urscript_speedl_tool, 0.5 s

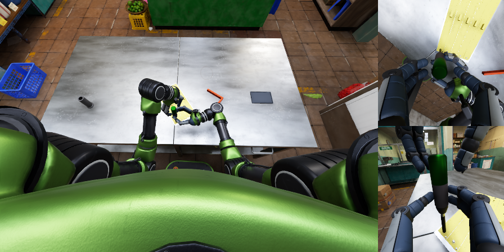R -76 687 339, -97 2 22, 22 -1 97, 23, tips 0 -21 145, 12 20 146, -12 19 146. L -81 626 343, -1 100 0, 74 0 67, 50, tips 0 34 145, 12 -33 146, -12 -33 146. Base. Camera 1577, 0 93 36, 100 0 0

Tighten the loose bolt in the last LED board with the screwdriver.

speedl(in_tool([0.000, 0.000, 0.000, 0.00, 0.00, 0.00]), a=5) # right
rq_move(239) # right
set_thumb([0.000, 0.000, 0.000]) # right
set_index([0.000, 0.000, 0.000]) # right
set_middle([0.000, 0.000, 0.000]) # right
speedl(in_tool([0.000, 0.000, 0.002, 0.00, 0.00, 0.00]), a=5) # left
rq_move(214) # left
set_thumb([0.000, -0.040, -0.011]) # left
set_index([0.000, 0.031, -0.007]) # left
set_middle([0.000, 0.032, -0.007]) # left
set_base([0.000, 0.000, 0.000])
